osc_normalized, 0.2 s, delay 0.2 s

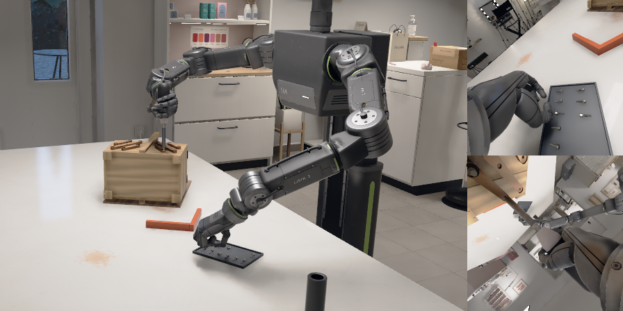R 531 -104 286, 78 60 -15, -62 75 -22, 0, tips 14 41 101, 18 46 104, 4 29 99, -11 39 103, -23 38 90. L 534 275 24, -11 -20 -97, -88 47 0, 3, tips 15 -28 90, 15 -51 91, 6 -37 62, -9 -34 55, -18 -33 50. Base. Camera 1152 1484 622, -47 -84 -26, -88 48 4

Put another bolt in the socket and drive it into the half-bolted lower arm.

[-0.003, -0.003, -0.006, 0.000, 0.000, 0.000, 1.00, 0.000, 0.000, 0.000, 0.004, -0.002, -0.007, 0.000, 0.000, 0.000, 0.000, 0.000, 0.000, 0.000, 0.000, 0.000, 0.000, 0.000, 0.000, 0.000, 0.000, 0.000, 0.91, 0.000, 0.000, 0.000, 0.000, 0.000, 0.000, 0.000, 0.000, 0.000, 0.000, 0.000, 0.000, 0.000, 0.000, 0.000, 0.000, 0.000, 0.000]
